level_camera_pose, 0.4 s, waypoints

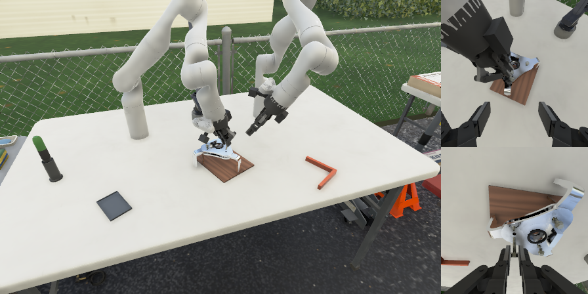R 17 543 816, 26 93 28, -74 0 68, 13. L 120 465 789, -49 84 25, 46 0 89, 76. Camera 679, 0 58 82, 100 0 0
R504636454526593528426500568013 L530616447451584525546500589076

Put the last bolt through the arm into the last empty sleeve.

R504638454526593528426500568000
